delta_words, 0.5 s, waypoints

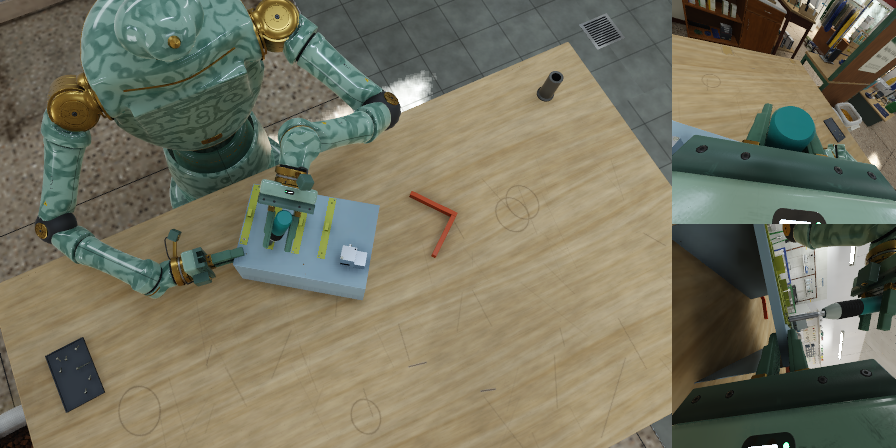R -227 1256 348, 96 -1 28, -1 -100 0, 12. L -120 1075 319, -22 37 -90, -96 -25 13, 33. Base. Camera 1384, 0 95 32, 100 0 0

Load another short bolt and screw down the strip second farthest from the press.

R left 2 down 4 near 1 tipleft 1 close 12 L left 5 up 2 away 1 tipright 1 close 33 B500500500
